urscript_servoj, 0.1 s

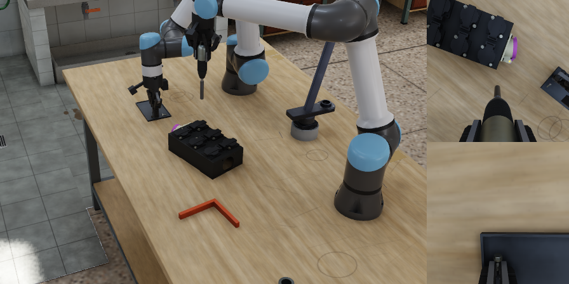R joints -10 7 136 142 82 172, 466 -323 789, 1 15 -99, -3 -99 -15, 3. L joints 53 20 71 91 91 92, 342 -164 1076, 2 1 -100, 63 -78 0, 34. Camera 1084 1538 1946, -35 -76 -55, -91 41 2
servoj([-0.1783, 0.1293, 2.3789, 2.4870, 1.4323, 2.9967]) # right
rq_move(245) # right
servoj([0.9208, 0.3424, 1.2478, 1.5938, 1.5930, 1.5980]) # left
rq_move(155) # left

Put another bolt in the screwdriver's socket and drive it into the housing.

servoj([-0.1782, 0.1296, 2.3779, 2.4852, 1.4324, 2.9967]) # right
rq_move(243) # right
servoj([0.9207, 0.3422, 1.2455, 1.5915, 1.5929, 1.5980]) # left
rq_move(183) # left
